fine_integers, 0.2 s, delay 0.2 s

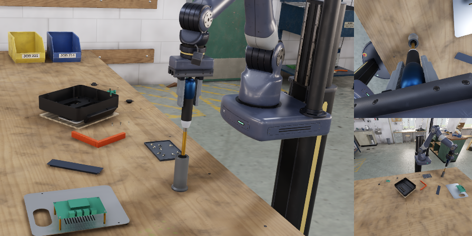R 466 269 262, 0 0 -100, 100 -1 0, 34. Base. Camera 1024 1420 664, -39 -86 -33, -92 39 8
46620,26927,26174,22276,22110,52,3415,0,0,0

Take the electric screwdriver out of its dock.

46701,26899,28245,22275,22109,43,20,0,12,0
